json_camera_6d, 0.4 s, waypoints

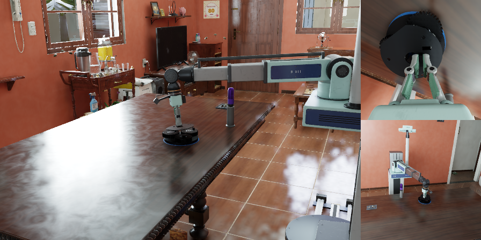R -8 12 1749, 13 98 17, -16 -15 98, 8. Base. Camera 578, -2 -96 -28
{"arm": {"position": [-0.008, 0.012, 1.749], "rotation": [-0.978, 0.155, -0.140, -0.163, -0.146, 0.976], "gripper": 0.008}, "base": [0.000, 0.000, 0.000]}

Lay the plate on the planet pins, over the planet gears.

{"arm": {"position": [-0.007, 0.020, 1.751], "rotation": [-0.978, 0.155, -0.140, -0.163, -0.144, 0.976], "gripper": 0.000}, "base": [0.000, 0.000, 0.000]}
